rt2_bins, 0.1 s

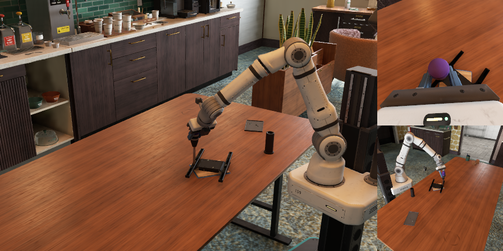R 394 -438 163, -10 -61 -79, -99 17 0, 37. Base. Camera 1498 866 930, -59 -71 -39, -77 64 0

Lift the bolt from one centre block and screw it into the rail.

0 128 128 128 128 128 128 193 128 128 128
